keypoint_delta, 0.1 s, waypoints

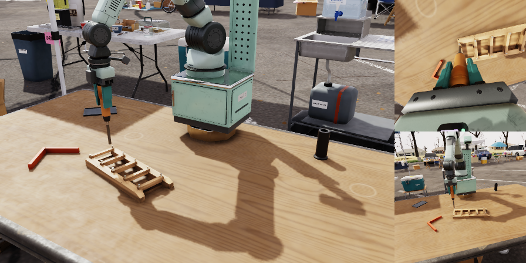R -310 410 1178, 0 100 -1, 69 -1 -73, 34. Camera 616, 0 40 92, 100 0 0

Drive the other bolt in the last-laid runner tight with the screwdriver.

R502498502520500471473500520
